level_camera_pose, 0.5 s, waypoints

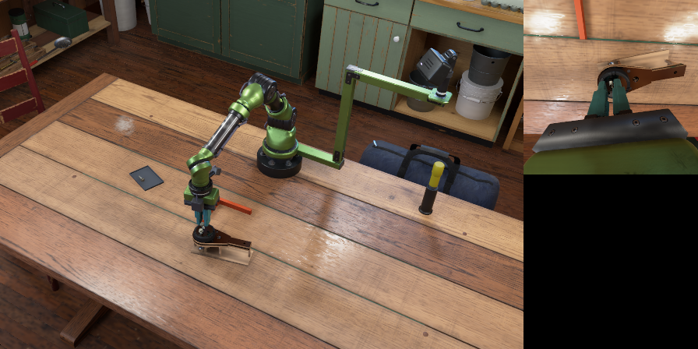R -138 1228 1220, 2 100 1, 96 -2 -27, 13. Camera 1348, 2 65 76, 100 -3 0
R465807555502600501596498473013

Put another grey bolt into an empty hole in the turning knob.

R466808557495597477596499473000
